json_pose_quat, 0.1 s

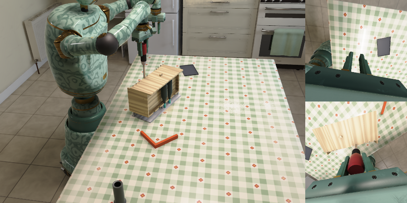R 428 -121 1087, -1 0 -100, -40 -92 0, 36. L 397 375 1013, 0 0 -100, 100 -9 0, 20. Base. Camera 793 -1544 1723, -19 82 -54, 98 20 -4
{"right": {"position": [0.428, -0.121, 1.087], "rotation": [0.000, 0.979, -0.205, -0.003], "gripper": 0.036}, "left": {"position": [0.397, 0.375, 1.013], "rotation": [0.001, 0.738, 0.674, -0.002], "gripper": 0.020}, "base": [0.000, 0.000, 0.000]}

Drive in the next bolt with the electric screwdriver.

{"right": {"position": [0.428, -0.122, 1.083], "rotation": [-0.001, 0.979, -0.205, -0.002], "gripper": 0.026}, "left": {"position": [0.398, 0.375, 1.013]}}
